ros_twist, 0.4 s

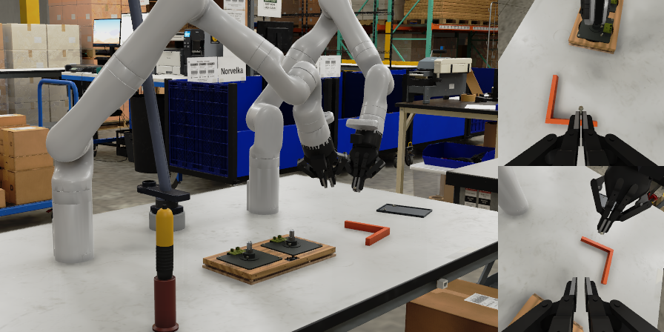R 408 197 933, -16 57 -81, 84 51 19, 11. L 389 358 897, 12 -46 -88, -97 -24 -1, 2. Camera 1469 -1156 1275, -69 70 -18, 71 71 1

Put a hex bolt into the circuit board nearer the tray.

right_twist: {linear: {x: 0.001, y: 0.071, z: -0.017}, angular: {x: 0.09, y: 0.50, z: -0.57}}
right_gripper: {position: 0.011}
left_twist: {linear: {x: 0.008, y: -0.150, z: 0.023}, angular: {x: -0.26, y: -0.04, z: 0.04}}
left_gripper: {position: 0.000}
